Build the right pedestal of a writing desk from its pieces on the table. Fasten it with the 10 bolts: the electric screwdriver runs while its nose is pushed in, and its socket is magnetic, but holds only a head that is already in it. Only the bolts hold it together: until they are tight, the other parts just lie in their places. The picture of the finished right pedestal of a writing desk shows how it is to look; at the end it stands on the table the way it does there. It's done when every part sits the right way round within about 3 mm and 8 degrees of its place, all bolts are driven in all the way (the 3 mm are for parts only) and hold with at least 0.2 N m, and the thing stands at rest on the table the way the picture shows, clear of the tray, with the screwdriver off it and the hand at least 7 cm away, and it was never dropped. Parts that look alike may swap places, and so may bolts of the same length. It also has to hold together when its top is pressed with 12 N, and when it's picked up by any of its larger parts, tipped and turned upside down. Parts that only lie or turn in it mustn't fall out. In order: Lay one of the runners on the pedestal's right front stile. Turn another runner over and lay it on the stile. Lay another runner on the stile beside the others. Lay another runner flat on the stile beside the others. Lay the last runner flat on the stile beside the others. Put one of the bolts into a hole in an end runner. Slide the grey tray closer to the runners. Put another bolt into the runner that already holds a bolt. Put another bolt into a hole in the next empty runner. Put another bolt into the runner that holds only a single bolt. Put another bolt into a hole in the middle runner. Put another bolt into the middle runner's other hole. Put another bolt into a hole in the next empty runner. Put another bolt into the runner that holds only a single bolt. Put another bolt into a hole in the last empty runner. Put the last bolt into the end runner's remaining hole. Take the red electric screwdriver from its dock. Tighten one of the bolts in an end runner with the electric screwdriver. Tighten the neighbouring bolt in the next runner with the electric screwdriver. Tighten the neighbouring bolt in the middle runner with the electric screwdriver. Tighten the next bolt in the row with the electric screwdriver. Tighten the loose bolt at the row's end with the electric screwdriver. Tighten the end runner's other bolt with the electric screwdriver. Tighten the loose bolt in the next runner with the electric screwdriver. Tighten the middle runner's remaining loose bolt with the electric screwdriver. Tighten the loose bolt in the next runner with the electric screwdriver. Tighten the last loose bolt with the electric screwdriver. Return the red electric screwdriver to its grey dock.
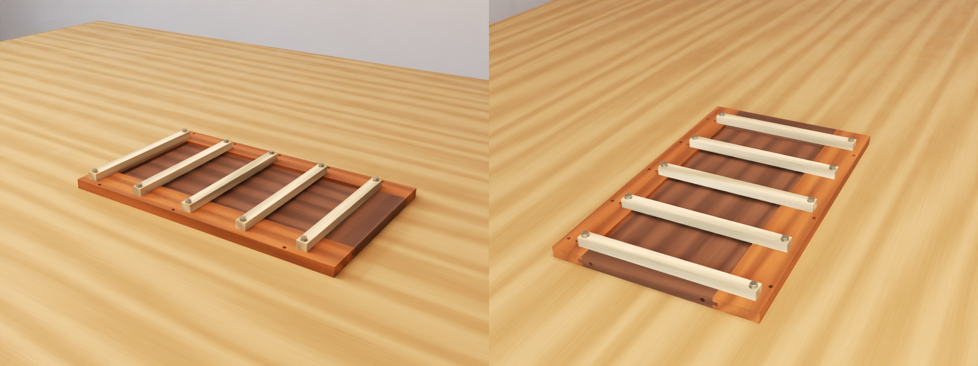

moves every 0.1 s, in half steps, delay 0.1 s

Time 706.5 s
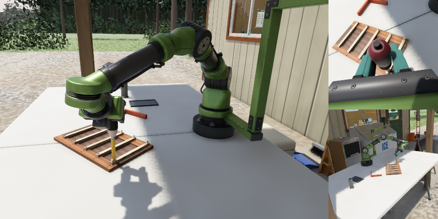C519 R468560402505554584600500494035e520507405

hold
hold
hold
hold
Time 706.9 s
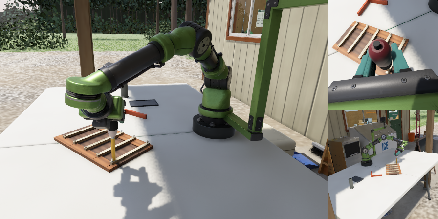C519 R468560402505554584600500494035e520507405

hold
hold
hold
hold
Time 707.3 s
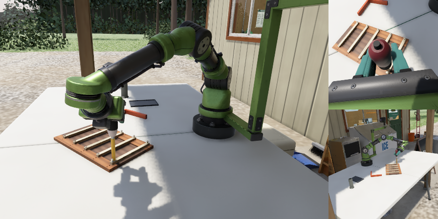C519 R468560402505554584600500494035e520507405

hold
hold
hold
hold
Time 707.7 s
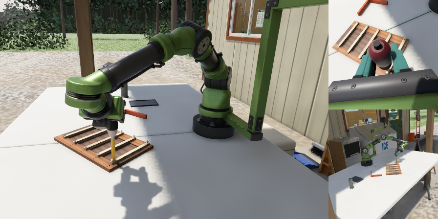C519 R468560402505554584600500494035e520507405

hold
hold
hold
hold
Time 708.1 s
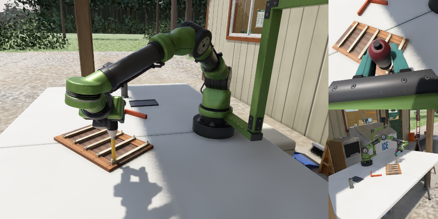C519 R468560402505554584600500494035e520507405

hold
hold
hold
hold
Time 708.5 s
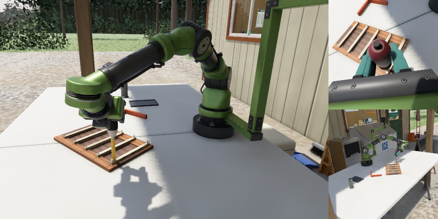C519 R468560402505554584600500494035e520507405

hold
hold
hold
R500502502
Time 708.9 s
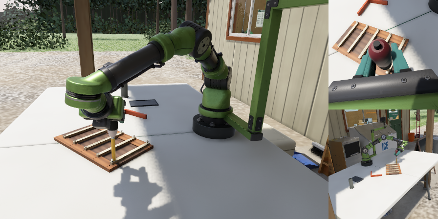C519 R468560402505554584600500494035e520507405

R500496502
R498494502
hold
R500506500
